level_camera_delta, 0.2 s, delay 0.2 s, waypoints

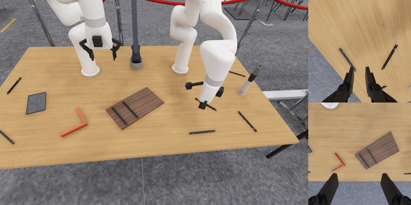R -208 434 626, 0 100 0, 99 0 11, 89. L 277 589 502, 1 100 1, 35 -1 94, 26. Camera 1514, 4 77 64, 100 -6 0

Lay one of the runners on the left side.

L546558458499464500500
